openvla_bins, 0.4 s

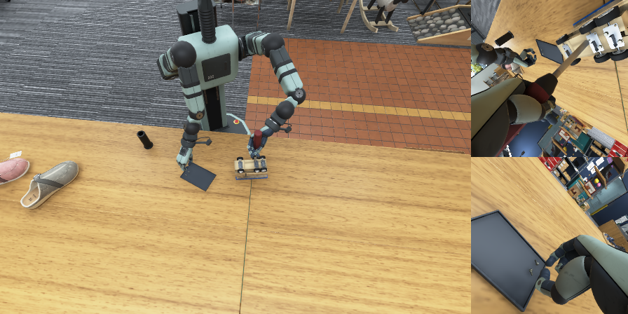R -224 46 1052, 0 57 82, -48 72 -50, 0, tips 15 30 90, 15 49 92, 5 36 62, -8 34 55. L 88 -6 881, -11 99 -11, 89 5 -46, 0, tips 15 -54 98, 18 -65 105, 4 -33 102, -10 -49 102. Base. Camera 983, -1 -49 -87

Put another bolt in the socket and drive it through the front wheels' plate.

118 144 128 140 173 200 0 128 128 128 128 128 128 128 128 128 128 128 128 128 128 128 128 128 128 0 128 128 128 128 128 128 128 128 128 128 128 128 128 128 128
